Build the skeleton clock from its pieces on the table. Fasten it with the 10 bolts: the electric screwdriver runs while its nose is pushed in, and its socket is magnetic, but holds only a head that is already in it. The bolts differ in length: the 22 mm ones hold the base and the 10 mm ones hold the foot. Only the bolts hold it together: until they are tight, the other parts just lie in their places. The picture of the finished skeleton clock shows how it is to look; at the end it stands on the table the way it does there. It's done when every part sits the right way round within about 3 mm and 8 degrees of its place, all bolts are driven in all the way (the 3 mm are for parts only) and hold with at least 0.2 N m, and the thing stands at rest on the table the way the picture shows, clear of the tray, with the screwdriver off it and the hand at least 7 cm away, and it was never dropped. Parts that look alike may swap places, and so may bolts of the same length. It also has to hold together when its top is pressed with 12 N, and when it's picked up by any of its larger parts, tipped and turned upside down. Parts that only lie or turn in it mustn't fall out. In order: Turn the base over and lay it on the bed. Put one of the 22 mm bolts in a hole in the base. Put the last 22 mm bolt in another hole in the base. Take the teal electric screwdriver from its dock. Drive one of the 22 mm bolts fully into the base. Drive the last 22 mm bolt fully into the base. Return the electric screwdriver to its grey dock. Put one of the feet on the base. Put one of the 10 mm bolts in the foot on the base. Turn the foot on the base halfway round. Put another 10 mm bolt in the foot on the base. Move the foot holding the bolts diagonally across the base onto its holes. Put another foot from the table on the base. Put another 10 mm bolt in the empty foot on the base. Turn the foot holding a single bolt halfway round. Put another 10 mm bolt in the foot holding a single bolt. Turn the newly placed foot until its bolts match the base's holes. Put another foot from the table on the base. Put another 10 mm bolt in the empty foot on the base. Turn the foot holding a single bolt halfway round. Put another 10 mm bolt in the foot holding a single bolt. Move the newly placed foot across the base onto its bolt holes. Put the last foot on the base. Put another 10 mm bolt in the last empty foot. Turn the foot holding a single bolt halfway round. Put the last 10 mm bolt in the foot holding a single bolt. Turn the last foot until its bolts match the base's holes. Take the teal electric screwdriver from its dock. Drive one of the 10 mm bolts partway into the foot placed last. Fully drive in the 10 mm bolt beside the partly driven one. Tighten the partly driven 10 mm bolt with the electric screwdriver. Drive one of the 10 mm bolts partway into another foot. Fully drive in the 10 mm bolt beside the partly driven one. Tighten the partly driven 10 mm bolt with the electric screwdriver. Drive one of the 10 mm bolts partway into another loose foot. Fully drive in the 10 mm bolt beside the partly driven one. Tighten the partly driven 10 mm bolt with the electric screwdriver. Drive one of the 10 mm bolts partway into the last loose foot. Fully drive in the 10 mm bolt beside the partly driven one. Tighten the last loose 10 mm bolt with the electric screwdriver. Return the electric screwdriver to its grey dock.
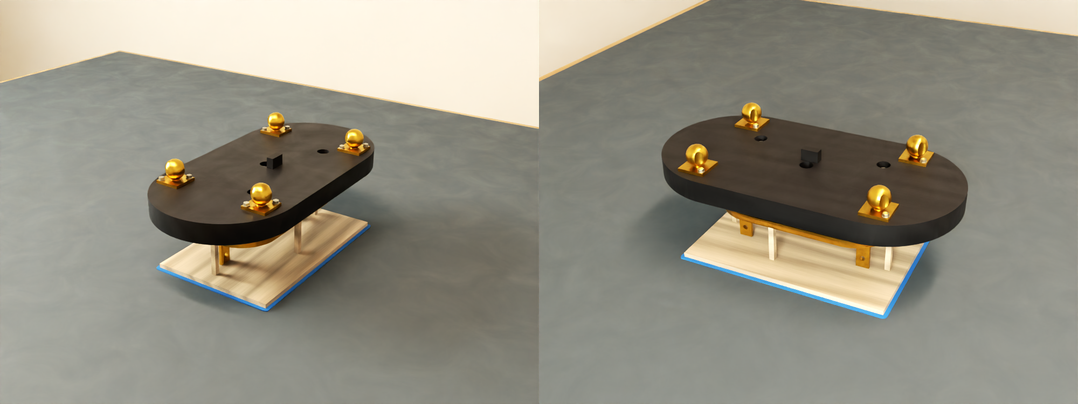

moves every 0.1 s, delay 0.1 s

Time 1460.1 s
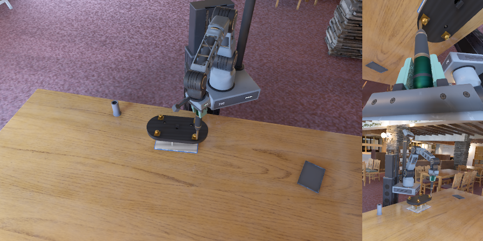C546 R522698451515598513438499579030e547627520

R500504500
hold
hold
hold
R500504500
